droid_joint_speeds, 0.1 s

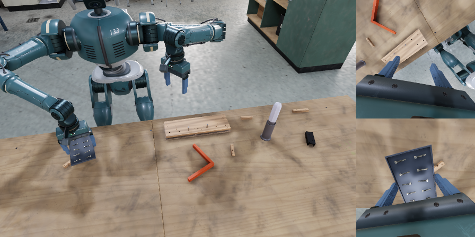R joints 99 30 -113 92 -83 71 46, 488 -132 77, 0 0 -100, 24 -97 0, 96. L joints 105 65 -84 113 -76 105 1, 392 290 261, 0 0 -100, -77 -64 0, 80. Torso joints 331. Base. Camera 1138 188 819, -70 10 -70, 16 99 -2

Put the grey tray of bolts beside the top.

[-0.08, -0.28, 0.08, -0.05, 0.00, -0.01, -0.25, 0.22, 0.01, -0.01, 0.00, -0.01, 0.00, 0.01, 0.01, 0.28, -0.002, 0.000, 0.000, 0.00]
